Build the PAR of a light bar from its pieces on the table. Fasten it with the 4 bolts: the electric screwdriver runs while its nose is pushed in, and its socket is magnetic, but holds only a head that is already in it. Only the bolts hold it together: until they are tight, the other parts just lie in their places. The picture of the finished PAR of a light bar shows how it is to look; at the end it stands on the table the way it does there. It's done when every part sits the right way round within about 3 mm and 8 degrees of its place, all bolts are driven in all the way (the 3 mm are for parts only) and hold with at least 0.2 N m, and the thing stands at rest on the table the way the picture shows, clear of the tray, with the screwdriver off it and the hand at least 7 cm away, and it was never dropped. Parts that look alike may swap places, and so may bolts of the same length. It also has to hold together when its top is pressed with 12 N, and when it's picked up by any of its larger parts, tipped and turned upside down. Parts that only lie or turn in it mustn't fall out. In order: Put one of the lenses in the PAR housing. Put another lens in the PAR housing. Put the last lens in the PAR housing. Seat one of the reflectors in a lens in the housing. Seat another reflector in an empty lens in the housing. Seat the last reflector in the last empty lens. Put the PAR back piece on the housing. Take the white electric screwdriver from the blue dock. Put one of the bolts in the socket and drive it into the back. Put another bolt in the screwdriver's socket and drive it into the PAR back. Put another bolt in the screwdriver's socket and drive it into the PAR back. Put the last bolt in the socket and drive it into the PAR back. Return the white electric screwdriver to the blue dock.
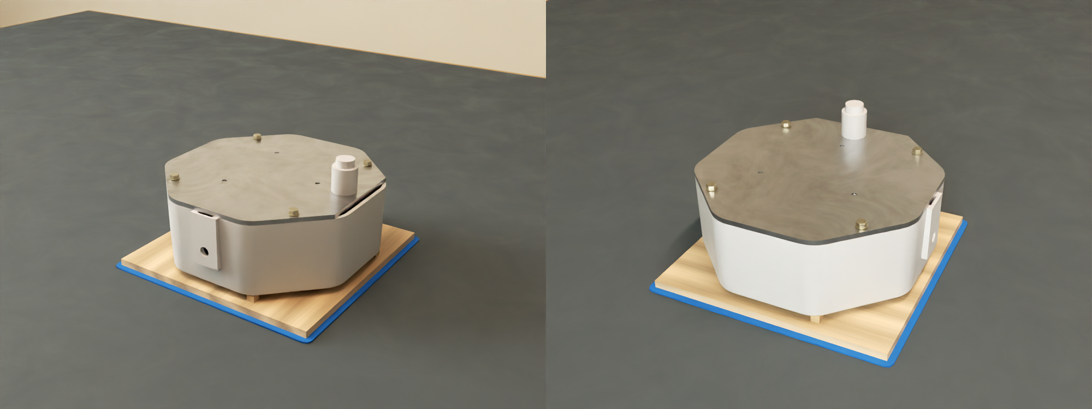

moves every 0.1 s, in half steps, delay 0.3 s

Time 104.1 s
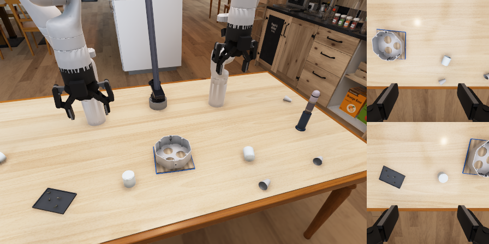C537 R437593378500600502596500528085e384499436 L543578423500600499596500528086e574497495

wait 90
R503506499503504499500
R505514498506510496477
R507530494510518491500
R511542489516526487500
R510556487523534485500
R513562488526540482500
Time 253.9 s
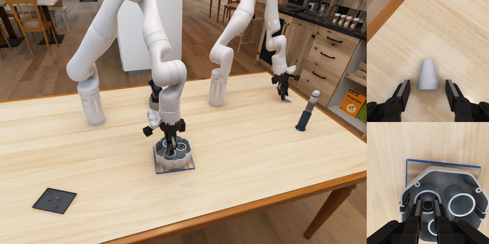C537 R491651404498600499472500596016e462519454 L658664531534591475441500420055e601520571

hold
hold
hold
hold
hold
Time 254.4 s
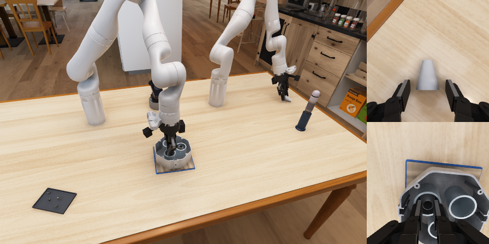C537 R491651404498600499472500596016e462519454 L658664531534591475440501420049e601520571

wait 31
R500500500500500500515
R500500500500500500511
hold
hold
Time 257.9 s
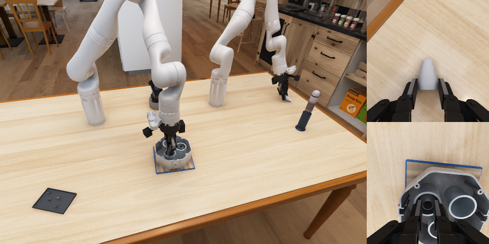C537 R491651404498600499472500596016e462519454 L658664531534591475440501420033e601520571

hold
R501496498 L500494500
R503490499 L502486501
R503480499 L496472499502502501500
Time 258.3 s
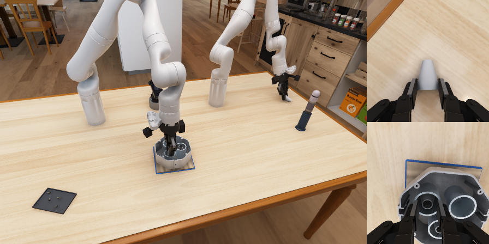C537 R491651404498600499472500596027e462519454 L658664531534591475440501420033e601520571

R502472501 L490464494501506503500
R502464501501502498500 L474460479503514508500
R506462500502504494500 L455464461506524511500
R509460504503506493500 L439468442507534516500
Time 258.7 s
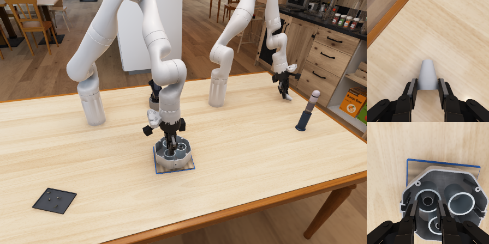C537 R492648404498600499472500596027e461518455 L658660531534591475440501420033e600517568

R510460508504506491505 L428474433508542518500
R515458512506508485500 L419478427506546522500
R515462512507510481500 L412478424505546521500
R516464513507512481500 L412478424500548522500
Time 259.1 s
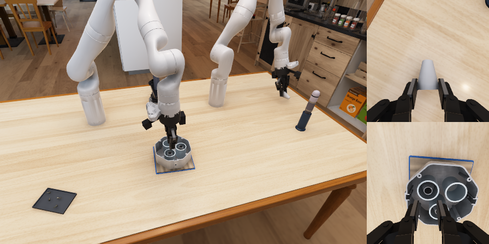C537 R493640405502600501475500597027e457514456 L648653522522594474426498433033e596507550

R518464514508512480500 L413478425498548521500
R519466516511512478500 L415478426496548522500
R520466514511514478500 L412478424492548520500
R521466517511514478500 L413480425490546520500
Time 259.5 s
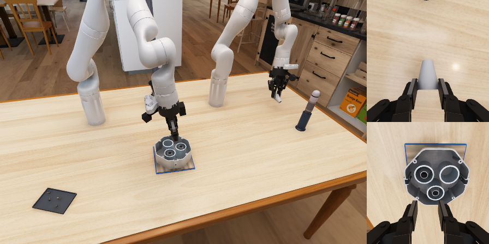C537 R497632407515599504482498598032e449509456 L630648506500596472409488461033e593501535

R520468514511514478500 L415484426487546521500
R519468512513512479500 L415482426484546519500
R523468513513512479500 L413478425481544521500
R521470513513512479500 L413474425479542520500
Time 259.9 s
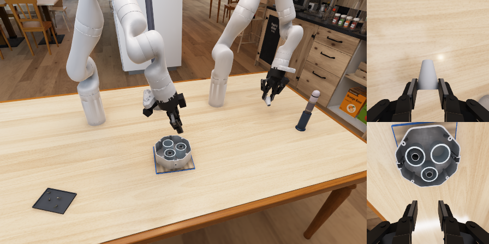C537 R501625410531595509491493599032e441504455 L612644491478593471403475493033e592500529

R522470515513510479500 L418474425477542519500
R523470513513510479500 L418476425473540519500
R522470515514512480500 L418480425472540521500
R520470514514510482500 L419480427470538521500
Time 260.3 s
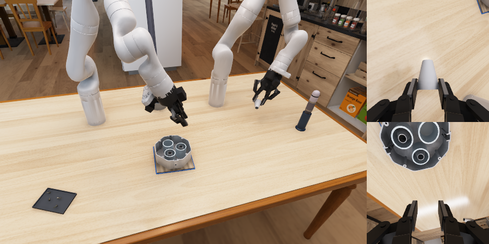C537 R505619413545588514498485599032e434502454 L594639475456585471411463527033e597502526

R517472511514510482500 L418478429469536520500
R518478514514508482500 L419478434465532518500
R519482512511508483500 L421478434465530518500
R519486512510506485500 L421476432462528520500
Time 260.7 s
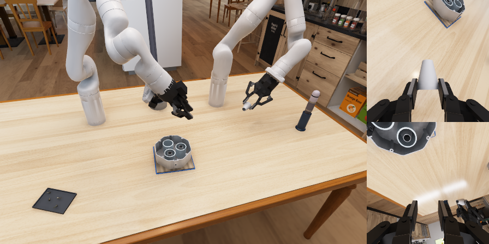C537 R510612416558580518503476597032e430500453 L576634460437572471429461558033e609508523

R522486511510506487500 L419472432460528519500
R520492510511506489500 L418472431460526519500
R520494510508504490500 L418474431458524518500
R520502510505504493500 L419476432458520520500
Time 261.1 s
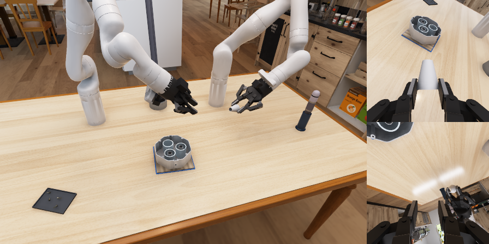C537 R514609419567571521505468595032e428500451 L559629447422555471449470581033e623519518

R522504511504502495500 L421476432460516519500
R520506510504502495500e520508497 L437480443468510515500
R519508507 L458486460477506510500
R517510507 L482494476487502506500
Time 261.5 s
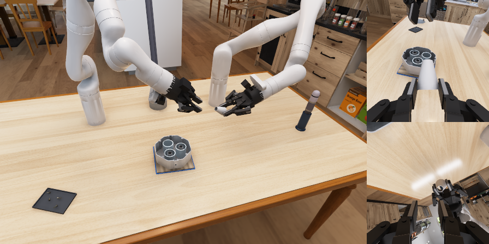C537 R518608421572566522506463593032e429501450 L542623433411536473467491594033e639538508

R512510503 L494498489
R510506502
R508506501
hold
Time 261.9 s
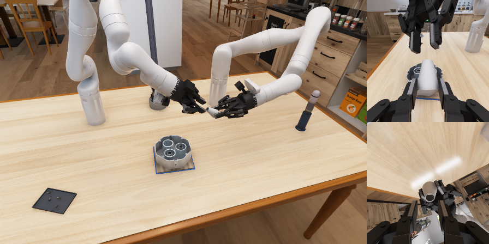C537 R522610422573564522506461592032e433502449 L534620425407526473472502596033e646552499

R502502501
hold
hold
hold
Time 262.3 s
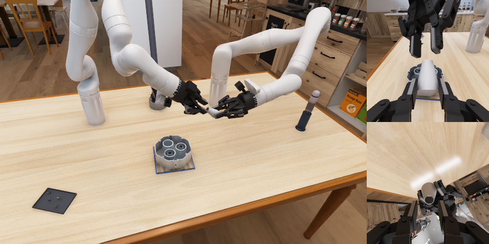C537 R523611422573564522506461592032e434503449 L534620425408526472472502596033e646553499

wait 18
R502504501
R505506504501500498500
R508512507
R510510508
R508508507
R507504505501500498500
hold
